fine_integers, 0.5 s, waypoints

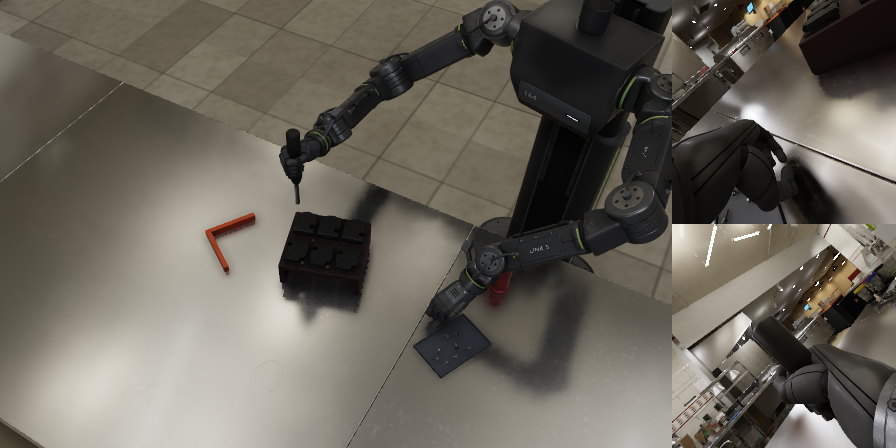R 712 -260 304, 64 76 7, 75 -64 13, 0, tips 29 54 86, 16 30 60, 5 28 59, -7 25 56, -18 24 54. L 597 84 9, -2 -8 -100, -96 27 0, 1, tips 14 -30 91, 15 -49 92, 5 -37 62, -9 -34 56, -18 -33 50. Base. Camera 1361 515 1326, -45 -46 -76, -71 71 0
71188,-25995,30402,-16143,-8900,-18444,0,2898,5444,8561,1631,2991,5974,457,2841,5943,-743,2481,5627,-1789,2414,5428,59736,8427,884,18536,-24471,818,66,1447,-2956,9062,1516,-4902,9188,520,-3664,6208,-857,-3381,5552,-1763,-3323,4971,0,0,0

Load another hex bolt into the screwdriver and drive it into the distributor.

71167,-25972,30456,-16188,-8933,-18411,0,2852,5692,8412,1753,3770,4755,387,3740,4845,-849,3664,4318,-1867,3421,3830,59687,8037,-129,17889,-24925,726,74,1449,-2991,9044,1500,-4850,9186,481,-3681,6182,-862,-3372,5542,-1787,-3326,4950,6,0,-2
